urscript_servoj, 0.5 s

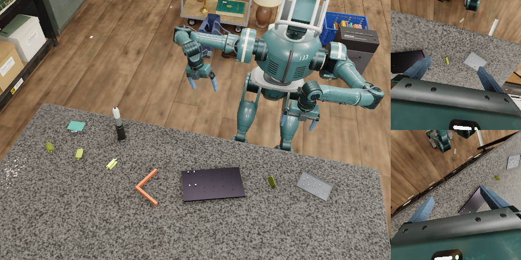R joints 36 91 -9 114 -61 100 -133, 332 -362 291, 8 35 -93, 26 90 36, 110. L joints 103 22 -79 88 -78 106 -111, 457 67 292, 0 0 -100, 0 100 0, 110. Torso joints 328. Base. Camera 1415 -195 1359, -61 -11 -79, -22 97 3
servoj([0.6356, 1.5923, -0.1599, 1.9940, -1.0575, 1.7442, -2.3167]) # right
rq_move(0) # right
servoj([1.7922, 0.3886, -1.3706, 1.5425, -1.3664, 1.8551, -1.9380]) # left
rq_move(0) # left
set_torso([0.328])
set_base([0.000, 0.000, 0.0000])

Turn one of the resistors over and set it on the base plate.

servoj([1.1321, 1.3590, -0.6639, 1.9116, -1.1520, 1.8099, -2.3135]) # right
servoj([1.7758, 0.3937, -1.3706, 1.5560, -1.3791, 1.8478, -1.9332]) # left
set_torso([0.335])
